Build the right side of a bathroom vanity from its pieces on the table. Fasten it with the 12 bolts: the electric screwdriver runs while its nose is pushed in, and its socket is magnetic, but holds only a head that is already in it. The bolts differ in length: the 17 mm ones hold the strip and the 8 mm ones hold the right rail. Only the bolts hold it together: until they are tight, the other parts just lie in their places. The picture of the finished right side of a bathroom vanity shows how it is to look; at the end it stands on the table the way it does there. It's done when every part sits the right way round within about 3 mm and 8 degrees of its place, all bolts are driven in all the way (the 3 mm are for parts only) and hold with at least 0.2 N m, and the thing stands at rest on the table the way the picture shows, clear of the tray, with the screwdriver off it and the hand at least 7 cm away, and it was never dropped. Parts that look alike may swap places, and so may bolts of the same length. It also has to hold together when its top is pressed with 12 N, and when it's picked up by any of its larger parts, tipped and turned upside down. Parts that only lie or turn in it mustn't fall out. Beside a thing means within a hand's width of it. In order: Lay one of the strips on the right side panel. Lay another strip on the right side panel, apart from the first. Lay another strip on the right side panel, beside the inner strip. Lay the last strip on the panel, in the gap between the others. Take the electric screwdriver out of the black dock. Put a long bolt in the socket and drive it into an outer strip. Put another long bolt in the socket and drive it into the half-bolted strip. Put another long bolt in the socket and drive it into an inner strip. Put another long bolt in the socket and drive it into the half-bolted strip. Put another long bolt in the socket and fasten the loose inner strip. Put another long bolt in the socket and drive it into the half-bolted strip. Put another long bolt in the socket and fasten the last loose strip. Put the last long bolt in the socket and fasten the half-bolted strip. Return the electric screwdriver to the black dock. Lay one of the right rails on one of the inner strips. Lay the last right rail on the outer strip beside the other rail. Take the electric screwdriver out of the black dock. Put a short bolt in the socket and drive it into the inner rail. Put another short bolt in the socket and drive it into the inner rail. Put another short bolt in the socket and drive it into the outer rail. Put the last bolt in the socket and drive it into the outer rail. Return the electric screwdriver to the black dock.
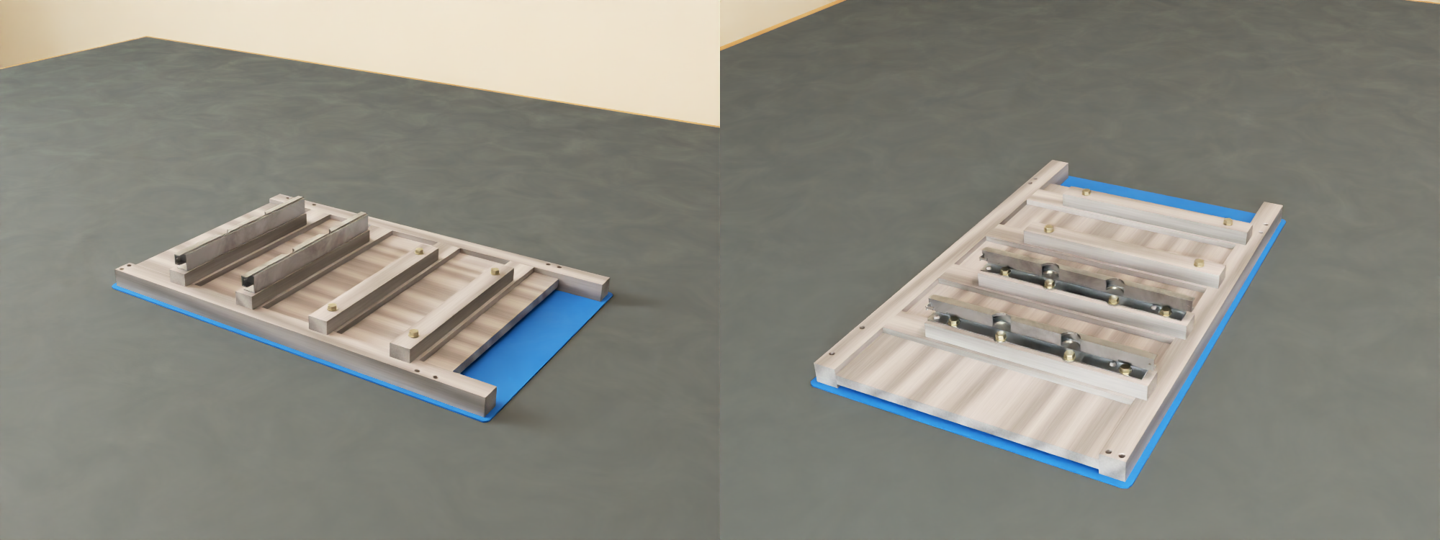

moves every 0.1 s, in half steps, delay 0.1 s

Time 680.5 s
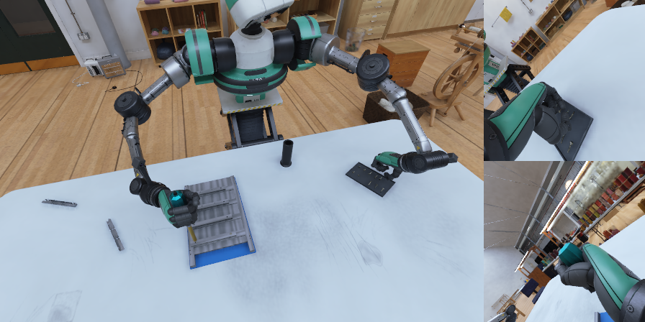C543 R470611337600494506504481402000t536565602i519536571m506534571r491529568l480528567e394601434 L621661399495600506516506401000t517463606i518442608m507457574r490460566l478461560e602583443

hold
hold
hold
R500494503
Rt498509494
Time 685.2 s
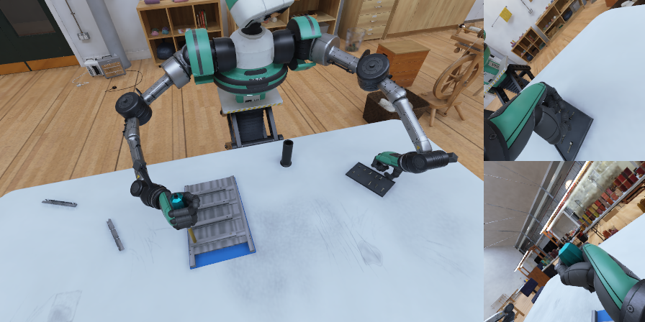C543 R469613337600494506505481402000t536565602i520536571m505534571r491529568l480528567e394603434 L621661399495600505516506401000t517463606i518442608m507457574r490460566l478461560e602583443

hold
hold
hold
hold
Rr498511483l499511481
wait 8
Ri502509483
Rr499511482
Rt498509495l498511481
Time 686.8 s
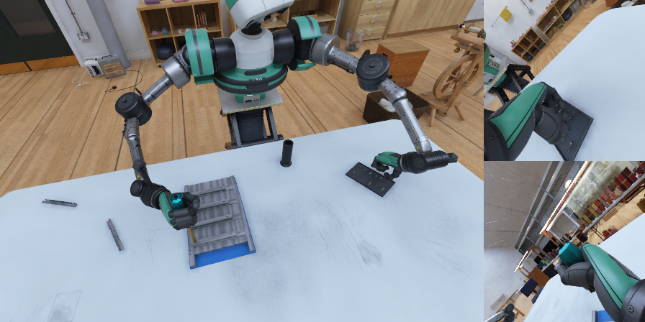C543 R469613336600494505504482402000t536565602i520536571m505534571r491529568l480528567e394602434 L621661399495600506516506401000t517463606i518442608m507457574r490460566l478461560e602583443

hold
hold
Rt498509494
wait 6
Rl499511481
hold
hold
R500504503
R503506503
R503510503
R503510500
R503510500
R503508500
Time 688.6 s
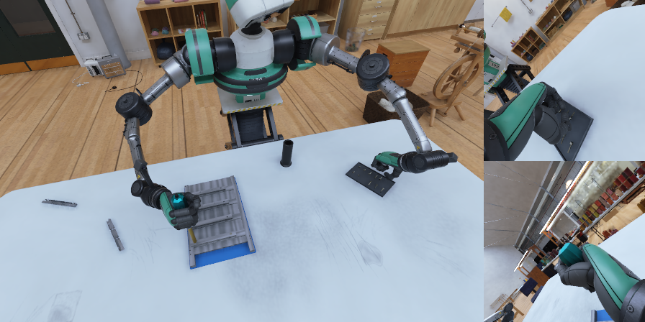C543 R470614337600495506505481402000t537565602i520536571m505534571r491529568l480528567e395603434 L621661399495600505516506401000t517463606i518442608m507457574r490460566l478461560e602583443

R503510500
R503510500
hold
Rr499511483
hold
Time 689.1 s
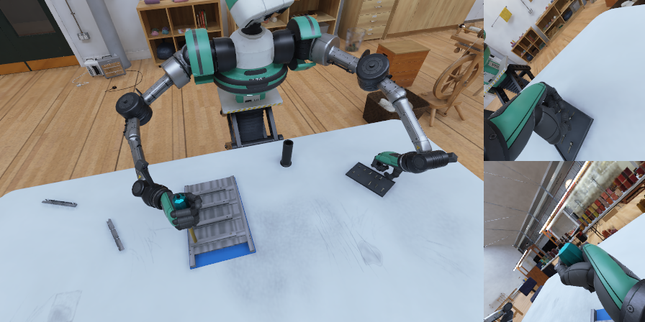C543 R470614337600496506505481402000t537565602i520536571m505534571r491529568l480528567e395603434 L621661399495600505516506401000t517463606i518442608m507457574r490460566l478461560e602583443

hold
Rl498511481
R500508500
R500510500
hold
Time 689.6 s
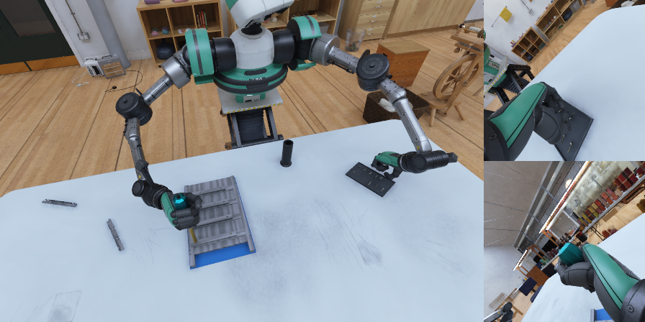C543 R471614337600496506505481402000t537565602i520536571m505534571r491529568l480528567e395603434 L621661399495600505516506401000t517463606i518442608m507457574r490460566l478461560e602583443

R500510500r498511483
Rm500510484
R500510500
hold
R501512499t497509494i501509482
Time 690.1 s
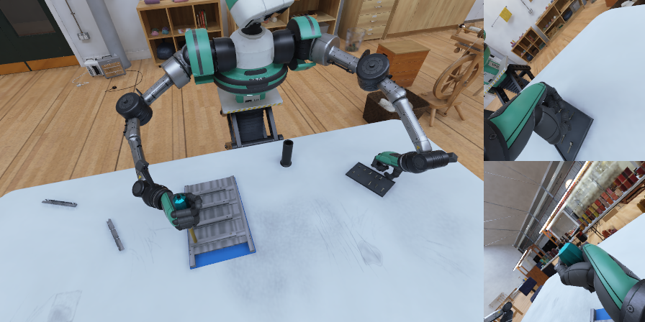C543 R471615337600496506505481402000t537565602i520536571m506534571r491529568l480528567e395603434 L621661399495600505516506401000t517463606i518442608m507457574r490460566l478461560e602583443

hold
hold
hold
R499510499
hold
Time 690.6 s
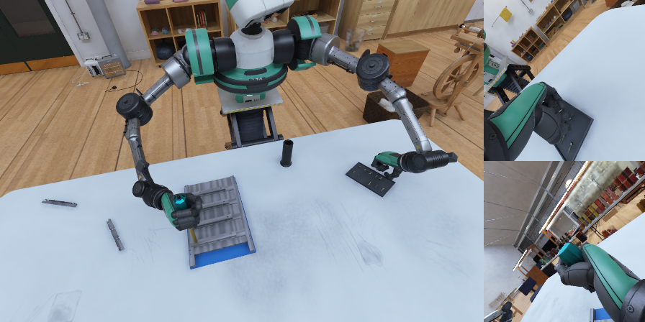C543 R471615337600496506505481402000t536565602i520536571m506534571r491529568l480528567e395603434 L621661399495600505516506401000t517463606i518442608m507457574r490460566l478461560e602583443

R500512500
hold
hold
hold
hold
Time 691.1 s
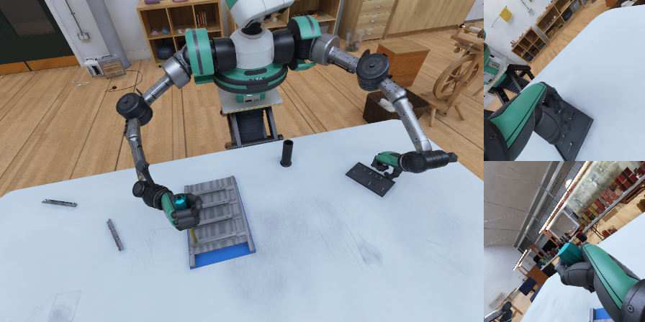C543 R471615337600496506505481402000t536565602i520536571m506534571r491529568l480528567e395603434 L621661399495600505516506401000t517463606i518442608m507457574r490460566l478461560e602583443

hold
Rr499511482
hold
R500512500
Ri502509483m499510484
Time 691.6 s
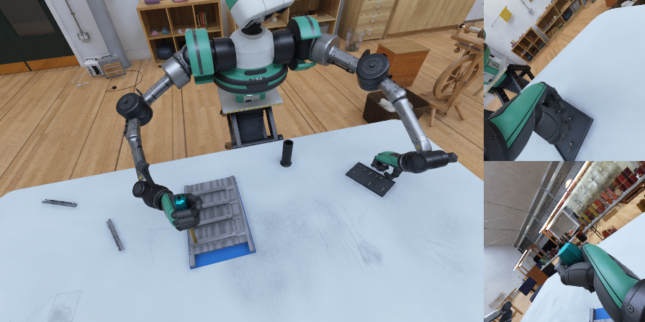C543 R471615337600496506505481402000t536565602i520536571m506534571r491529568l480528567e395603434 L621661399495600505516506401000t517463606i518442608m507457574r490460566l478461560e602583443

hold
Rl499512481 L499506499
L499516499
L499524499
L500524497
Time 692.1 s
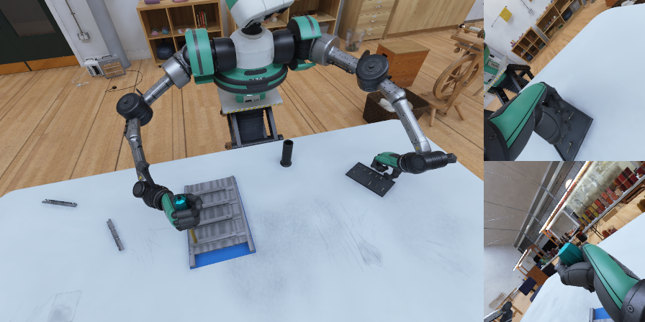C543 R471615337600496506505481402000t536565602i520536571m505534571r491529568l480528567e395603434 L621662399495600505516506401000t517463606i518442608m507457574r490460566l478461560e602584443

R499512499l498511481 L498522496
L499518499
Rr498511482 L500512500
hold
L500502497
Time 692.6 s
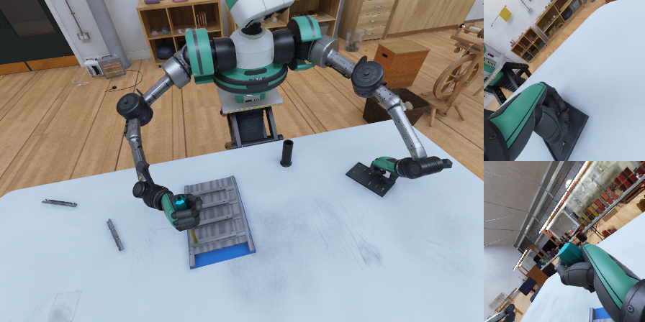C543 R471616337600496506505481402000t536565602i520536571m505534571r491529568l480528567e395603434 L621667399495600506516506401000t517463606i518442608m507457574r490460566l478461560e599588441

hold
hold
hold
hold
R500510500 L500502500
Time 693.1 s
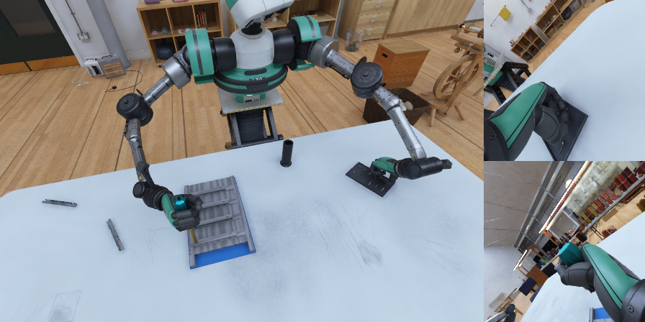C543 R470616337600496506505481402000t536565602i520536571m505534571r491529568l480528567e395603434 L621668399495600505516506401000t517463606i518442608m507457574r490460566l478461560e599588441

R500512500 L500504500
Rm500510483
L499504499
L499504499
L499504499t500496500i500504500
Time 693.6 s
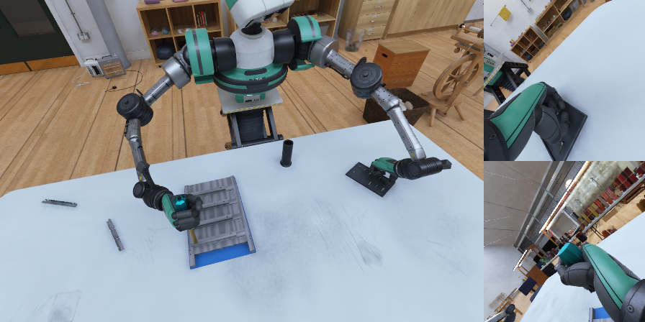C543 R471616337600496506505481402000t536565602i520536571m505534571r491529568l480528567e395604434 L621668399495600505516506401000t517463606i518442608m507457574r490460566l478461560e598589441

Li501505500
L500504500
Lt500497500i500504500
R501512499 Lt500501500i500501500
Lt500498498i500502498m500499498r500499498l501500498
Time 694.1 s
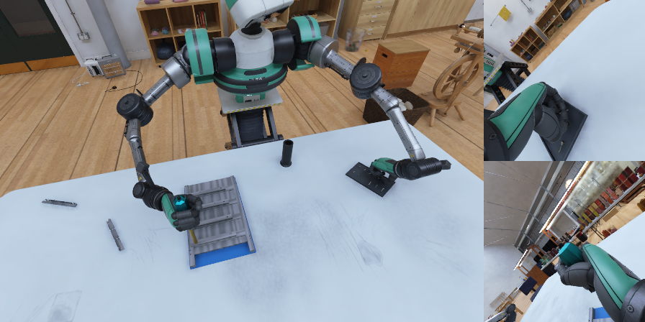C543 R470616337600496506505481402000t536565602i520536571m506534571r491529568l480528567e395604434 L621668399495600505516506401000t517460606i519447608m507457574r490460566l478461560e598589441

Lt501498498i501503498m500500497r500500497
Lt501497499m500500497l501500497
Lm500500497r500500497l501500497
Rr499511483 Lm500500497r500500497
Rm500510484 Lm500500497r500500497l500500498
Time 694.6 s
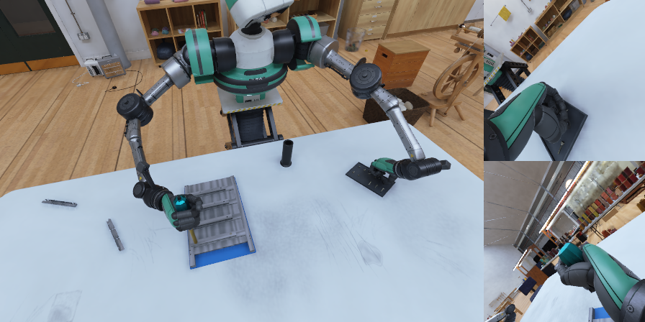C543 R471616337600496506505481402000t536565602i520536571m506534571r491529568l480528567e395604434 L621668399495600505516506401000t518460605i519447607m507457571r490460563l479461557e598589441

Ri501509482 Lm500500497r500500497l500500498
Lm500500497
Lm500500497r499499498l500499498e499520504
Lm500499498e499520504
Le501510501
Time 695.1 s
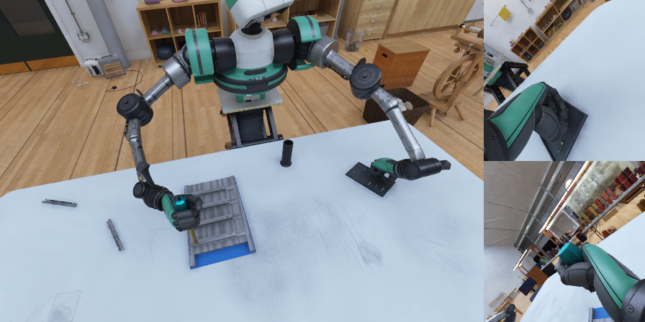C543 R471616337600496506505481402000t536565602i520536571m506534571r491529568l480528567e395603434 L621668399496600506515506401000t518460606i519447607m507457566r491460559l479461554e598591441

Rm499510484 Lr500499499l500499499e501502499
Le501502499
Lr500498499e501502499
Le501502499
Rr498511483 Le501502499
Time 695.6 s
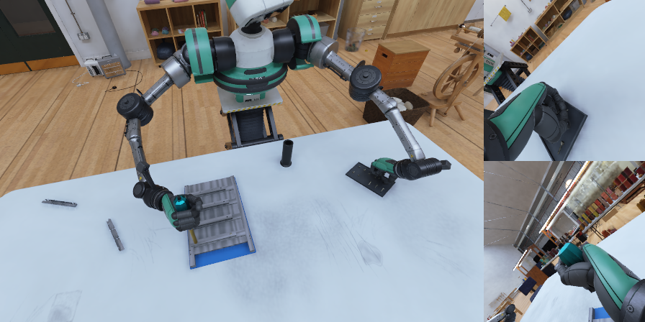C543 R471616337600496506505481402000t536565602i520536571m505534571r491529568l480528567e395603434 L621668399495600506516506401000t518460606i519447607m507456565r490459558l478459552e598592442

Le501502499
Le501502499
Le501502499
Le501502499
Le501502499
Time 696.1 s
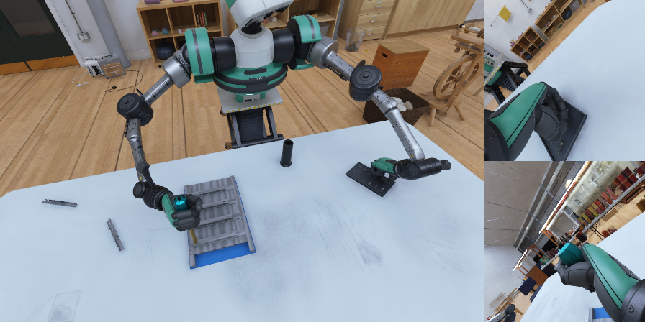C543 R471616337600496506505481402000t536565602i520536571m505534571r491529568l480528567e395603434 L621668399495600506516506401000t518460606i519447607m507456565r490458557l478459552e598592442

Le501502499
Le501502499
hold
hold
hold
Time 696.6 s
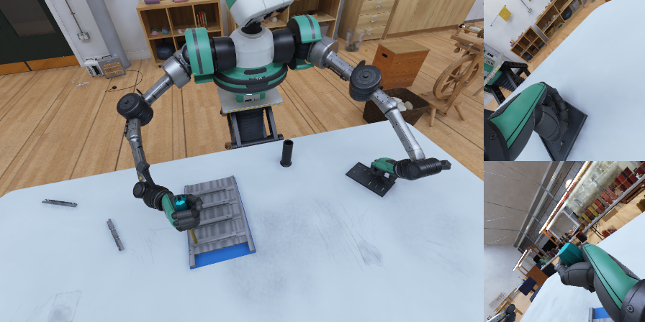C543 R471616337600496506505481402000t536565602i520536571m505534571r491529568l480528567e395603434 L621668399495600506516506401000t518460606i519447607m507456565r490458557l478459552e598592442

hold
hold
hold
hold
Ri502509483m500510484
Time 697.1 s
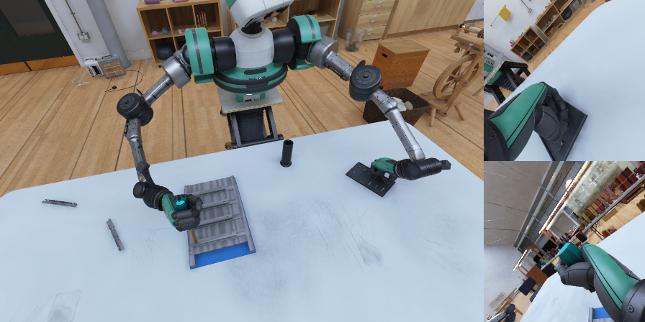C543 R471616337600496506505481402000t536565602i520536571m505534571r491529568l480528567e395603434 L621668399495600506516506401000t518460606i519447607m507456565r490458557l478459552e598592442

hold
hold
hold
hold
hold
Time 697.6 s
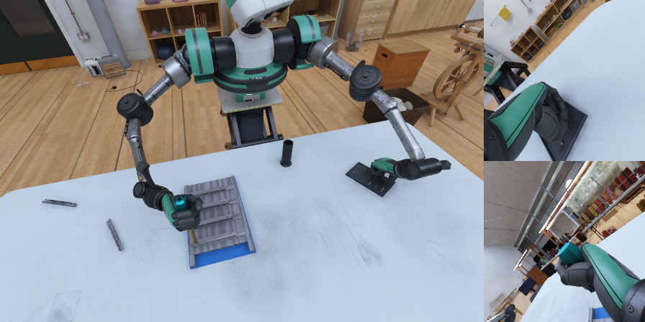C543 R471616337600496506505481402000t536565602i520536571m506534571r491529568l480528567e395603434 L621668399495600506516506401000t518460606i519447607m507456565r490458557l478459552e598592442

hold
hold
hold
hold
hold
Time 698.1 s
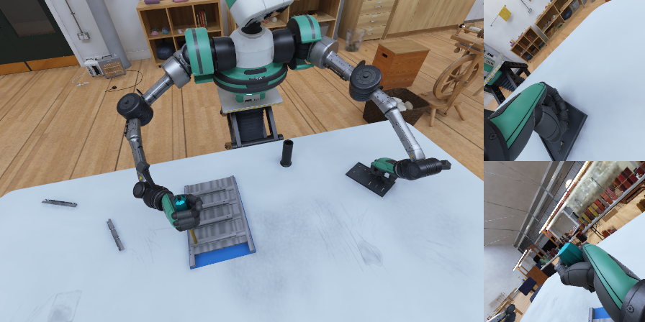C543 R471616337600496506505481402000t536565602i520536571m506534571r491529568l480528567e395603434 L621668399495600506516506401000t518460606i519447607m507456565r490458557l478459552e598592442

Rr499511483
hold
hold
hold
hold
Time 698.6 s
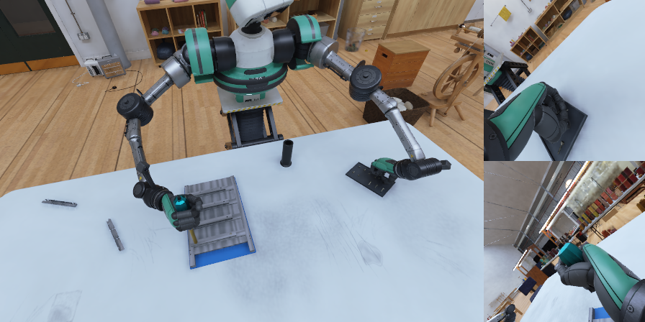C543 R471616337600496506505481402000t536565602i520536571m506534571r491529568l480528567e395603434 L621668399495600506516506401000t518460606i519447607m507456565r490458557l478459552e598592442

hold
Rl498511482
hold
hold
hold
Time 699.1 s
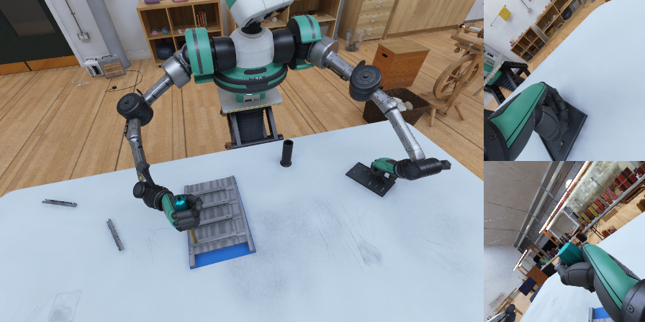C543 R471616337600496506505481402000t536565602i520536571m506534571r491529568l480528567e395603434 L621668399495600506516506401000t518460606i519447607m507456565r490458557l478459552e598592442

hold
hold
hold
hold
hold
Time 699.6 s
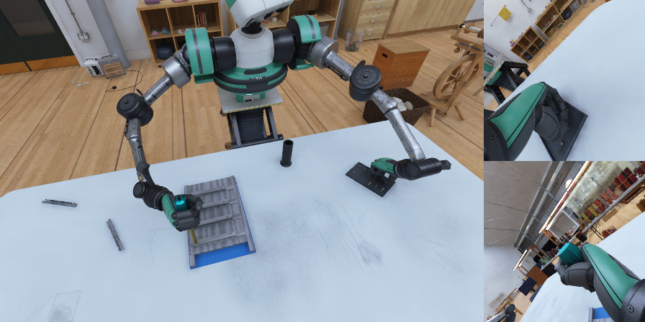C543 R471616337600496506505481402000t536565602i520536571m506534571r491529568l480528567e395603434 L621668399495600506516506401000t518460606i519447607m507456565r490458557l478459552e598592442

hold
Rl498511481
Ri501509482
L501502499
R500506500 L500494497
R497502500 L499482499t500498500l500500501
R496496502r498511482 L500470500m500500501r500500501
R494490500 L499462501499500501500t500499499
